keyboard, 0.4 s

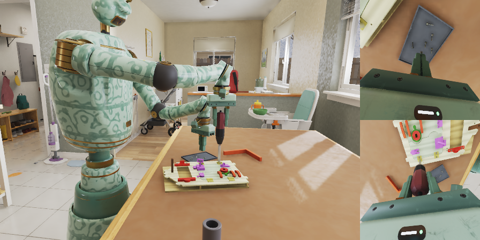R 169 211 959, 1 100 0, -99 1 -12, 34. L 109 363 1085, 0 100 0, -69 0 73, 2. Base. Camera 410, 0 20 98, 100 0 0

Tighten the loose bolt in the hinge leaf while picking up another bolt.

R> x10 L> d1 r7 s6 k2 q2 x2
